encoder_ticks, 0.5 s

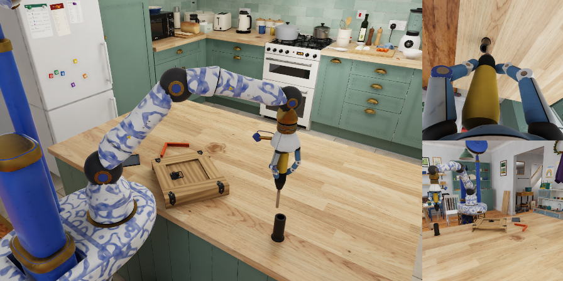R joints 40 38 -12 68 8 73 -43, 444 -414 277, 3 -3 -100, 99 -15 3, 27, tips 0 -36 146, 13 5 145, -13 6 146. Torso joints 533. Base. Camera -383 -723 868, 71 51 -49, 59 -81 0
2507,2478,1912,2821,2138,2876,1557,27,0,-36,146,13,5,145,-13,6,146,533,0,0,2048

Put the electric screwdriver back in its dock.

2532,2518,1910,2750,2142,2903,1548,12,0,2,127,-9,-15,126,9,-21,123,533,0,0,2048
